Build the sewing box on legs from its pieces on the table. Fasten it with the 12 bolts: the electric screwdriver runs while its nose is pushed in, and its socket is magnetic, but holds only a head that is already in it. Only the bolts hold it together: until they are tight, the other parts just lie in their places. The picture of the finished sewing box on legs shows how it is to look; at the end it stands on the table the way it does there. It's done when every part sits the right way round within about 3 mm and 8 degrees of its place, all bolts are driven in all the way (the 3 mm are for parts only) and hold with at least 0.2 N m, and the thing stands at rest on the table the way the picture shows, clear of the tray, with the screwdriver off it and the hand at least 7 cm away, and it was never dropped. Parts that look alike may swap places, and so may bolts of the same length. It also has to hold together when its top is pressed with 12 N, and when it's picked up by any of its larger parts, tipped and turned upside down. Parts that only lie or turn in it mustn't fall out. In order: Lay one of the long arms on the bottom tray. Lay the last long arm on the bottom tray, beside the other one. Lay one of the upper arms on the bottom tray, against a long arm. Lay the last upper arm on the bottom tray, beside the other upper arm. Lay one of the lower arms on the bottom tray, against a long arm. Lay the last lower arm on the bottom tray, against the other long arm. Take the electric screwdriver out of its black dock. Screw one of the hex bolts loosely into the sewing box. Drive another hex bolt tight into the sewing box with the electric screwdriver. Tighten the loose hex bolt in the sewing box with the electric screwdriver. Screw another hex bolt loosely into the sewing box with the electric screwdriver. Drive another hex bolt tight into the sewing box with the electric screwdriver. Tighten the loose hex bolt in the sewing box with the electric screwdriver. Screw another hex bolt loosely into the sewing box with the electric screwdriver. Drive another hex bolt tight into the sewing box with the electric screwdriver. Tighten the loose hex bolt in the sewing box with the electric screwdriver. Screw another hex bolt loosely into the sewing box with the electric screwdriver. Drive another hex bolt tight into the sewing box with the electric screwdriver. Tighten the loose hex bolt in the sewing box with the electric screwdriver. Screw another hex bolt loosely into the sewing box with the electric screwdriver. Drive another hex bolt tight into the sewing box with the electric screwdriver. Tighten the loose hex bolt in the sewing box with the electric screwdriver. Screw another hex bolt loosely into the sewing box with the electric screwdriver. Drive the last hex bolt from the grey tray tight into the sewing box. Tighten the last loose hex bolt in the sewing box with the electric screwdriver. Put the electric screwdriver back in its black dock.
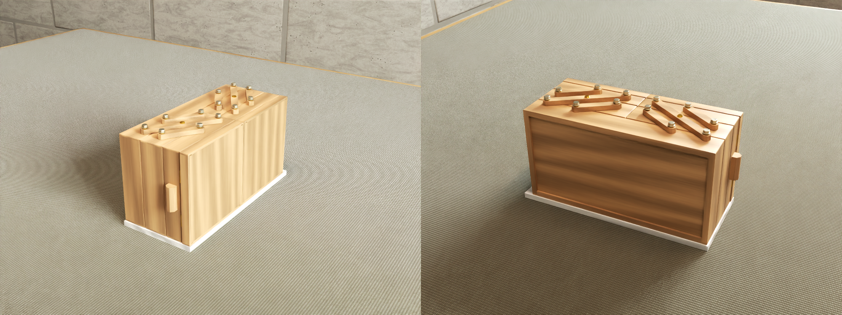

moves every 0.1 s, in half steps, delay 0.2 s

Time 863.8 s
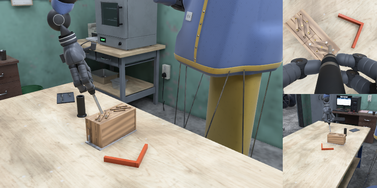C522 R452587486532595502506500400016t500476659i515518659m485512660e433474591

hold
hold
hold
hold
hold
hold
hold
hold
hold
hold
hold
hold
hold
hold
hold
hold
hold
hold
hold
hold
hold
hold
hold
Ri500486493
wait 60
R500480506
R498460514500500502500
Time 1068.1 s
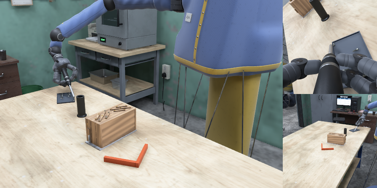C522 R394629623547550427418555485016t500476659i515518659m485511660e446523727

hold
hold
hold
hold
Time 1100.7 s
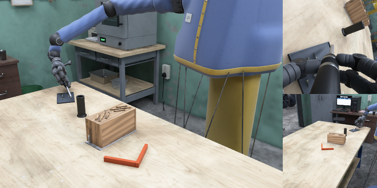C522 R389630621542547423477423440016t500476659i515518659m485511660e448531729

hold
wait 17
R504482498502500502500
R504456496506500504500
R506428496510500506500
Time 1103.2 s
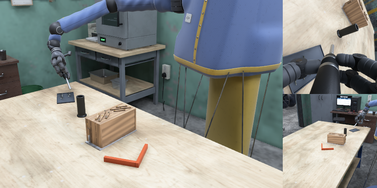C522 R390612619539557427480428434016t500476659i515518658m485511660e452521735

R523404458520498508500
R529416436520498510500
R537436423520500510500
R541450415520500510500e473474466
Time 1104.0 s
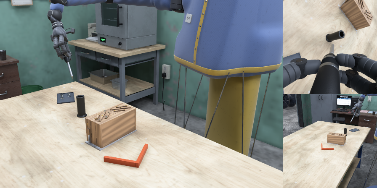C522 R403585592529579446489447416016t500476659i515518658m485511660e445508726

R547482403514500508500
R547484403514500508500e453478419
R547486405516500508500
R549488405516500508500
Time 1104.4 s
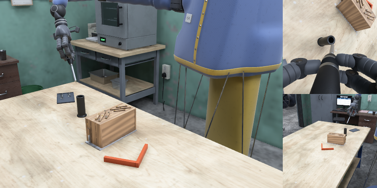C522 R413582571524586456492456410016t500476659i515518658m485511660e435503710

R551492405516500508500e460476395
R549486403516500510500
R547484403516500510500
R547484403514500508500e472466376
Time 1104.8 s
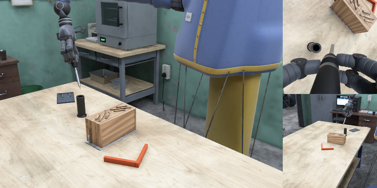C522 R423581550519592467494467406016t500476659i515518658m485511660e426496686

R547488405514500508500
R549490405516500508500e492438366
R551494407516500508500e502430360
R549488407516500510500
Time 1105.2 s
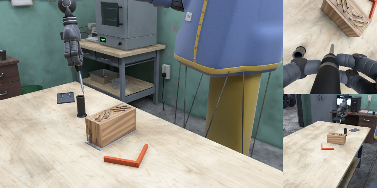C522 R433580530513596477496478403016t500476659i515518658m485511660e421486656

R549488405514500510500
R547492403514500510500e520472356
R547494405516500508500
R549496405516500508500e542462355
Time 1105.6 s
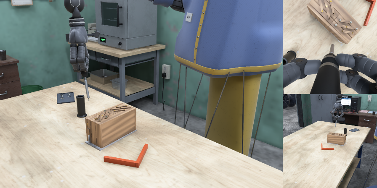C522 R444579507506599490497490400016t500476659i515518658m485511660e424477625

R547500411514500510500e554446361
R541504425512500510500e556454379
R529512448510500506500e545468411
R514516472506500504500e533478444
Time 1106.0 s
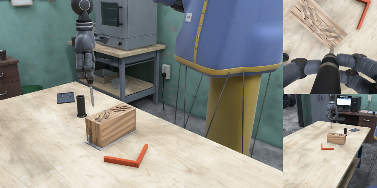C522 R452580490501600500497500400016t500476659i515518658m485511660e435467594

R506508490
hold
hold
hold
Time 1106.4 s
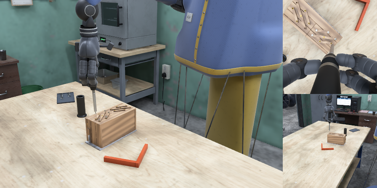C522 R454583487499600503497503400016t500476659i515518658m485511660e439464587

hold
hold
hold
R502496500
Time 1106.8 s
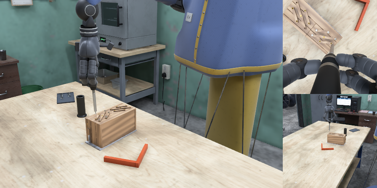C522 R454582487499600503497503400016t500476659i515518658m485511660e439464587

hold
hold
hold
hold
hold
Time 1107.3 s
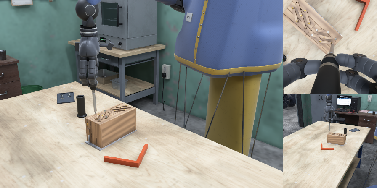C522 R454582487499600503497503400016t500476659i515518658m485511660e439464587

hold
hold
hold
hold
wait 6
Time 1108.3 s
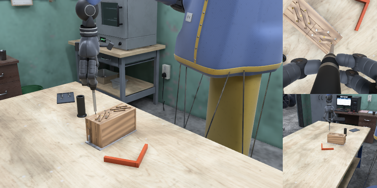C522 R454582487499600503497503400016t500476659i515518658m485511660e439464587

hold
hold
hold
hold
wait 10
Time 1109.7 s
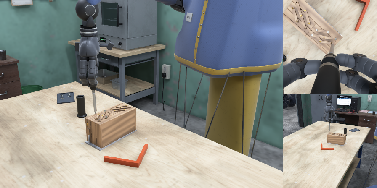C522 R454582487499600503497503400016t500476659i515518658m485511660e439464587

hold
hold
hold
hold
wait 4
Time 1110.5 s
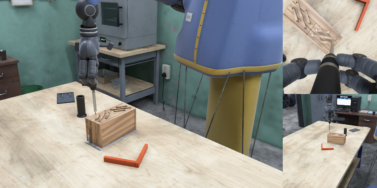C522 R454582487499600503497503400016t500476659i515518658m485511660e439464587

hold
hold
hold
hold
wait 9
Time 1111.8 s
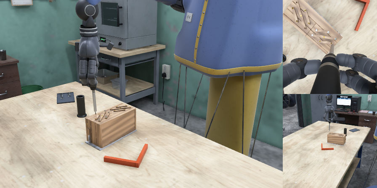C522 R454582487499600503497503400016t500476659i515518658m485511660e439464587

hold
hold
hold
hold
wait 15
